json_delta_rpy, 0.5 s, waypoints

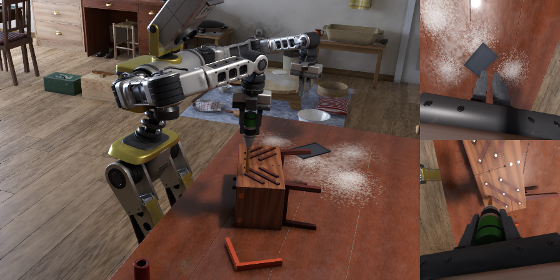R 414 -106 302, 0 -1 -100, 92 40 -1, 37. L 398 408 266, 0 0 -100, -100 0 0, 12. Base. Camera 987 -1352 885, -45 79 -41, 86 50 2

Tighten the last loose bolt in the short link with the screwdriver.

{"right": {"position": {"x": 0.4, "y": 0.9, "z": -9.1}, "rotation": {"roll": 0.5, "pitch": 0.0, "yaw": 0.0}, "grip": 0.00}, "left": {"position": {"x": 0.2, "y": -0.6, "z": -0.6}}, "base": {"forward": -0.2, "left": 0.2, "turn_left": 0.0}}
